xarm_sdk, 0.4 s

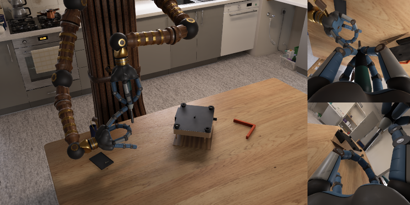R 662 -196 940, 1 99 13, 100 -1 4, 0, tips 0 -7 163, 115 0 177, 0 9 164, -124 0 174. L 638 -183 1088, 19 0 -98, -92 34 -18, 23, tips 0 22 177, 15 -4 177, -7 -21 177, -29 7 178. Base. Camera 1850 -609 1832, -78 36 -51, 44 90 -4
right.set_servo_cartesian([662.2, -196.0, 940.4, 16.9, -82.5, -107.5])
right.set_gripper_position(0)
right.move_thumb(0.0, -7.0, 162.9)
right.move_index(115.4, 0.1, 176.8)
right.move_middle(0.1, 9.0, 163.6)
right.move_ring(-124.3, 0.1, 174.0)
left.set_servo_cartesian([638.4, -183.2, 1087.9, -169.6, 3.8, -109.3])
left.set_gripper_position(101)
left.move_thumb(0.0, 21.7, 177.5)
left.move_index(14.7, -4.1, 177.4)
left.move_middle(-7.3, -21.2, 177.3)
left.move_ring(-28.7, 7.3, 177.5)
base.move(0.0, 0.0, 0.0)

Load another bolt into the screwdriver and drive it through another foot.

right.set_servo_cartesian([663.0, -193.1, 940.1, -0.4, -81.6, -90.3])
right.move_thumb(0.0, 8.7, 148.7)
right.move_index(115.5, 0.1, 176.7)
right.move_middle(0.1, -16.0, 140.0)
right.move_ring(-129.5, 0.1, 170.4)
left.set_servo_cartesian([638.6, -184.0, 1089.0, -169.4, 3.7, -109.4])
left.set_gripper_position(36)
left.move_thumb(2.0, -0.3, 163.5)
left.move_index(-9.3, 1.0, 161.5)
left.move_middle(-9.1, 13.7, 152.4)
left.move_ring(10.1, 0.1, 151.6)
base.move(0.1, -0.1, 0.0)
